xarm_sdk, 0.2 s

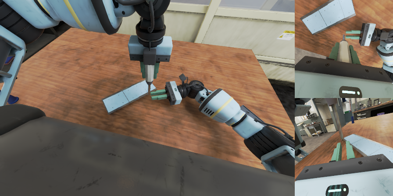R 459 45 843, -37 93 -3, 93 37 -1, 15. L 451 66 989, 0 0 -100, 17 -99 0, 30. Base. Camera 198 15 1245, 51 12 -85, 22 -97 0
right.set_servo_cartesian([459.3, 45.2, 843.2, -168.2, -88.1, 100.0])
right.set_gripper_position(114)
left.set_servo_cartesian([451.4, 65.5, 989.4, 180.0, 0.1, 9.6])
left.set_gripper_position(228)
base.move(0.0, 0.0, 0.0)

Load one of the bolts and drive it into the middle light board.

right.set_servo_cartesian([468.6, 8.4, 848.7, -139.1, -80.7, 70.4])
left.set_servo_cartesian([455.3, 75.1, 1002.7, 179.9, 0.1, 9.6])
left.set_gripper_position(112)
base.move(0.1, 0.1, 0.0)
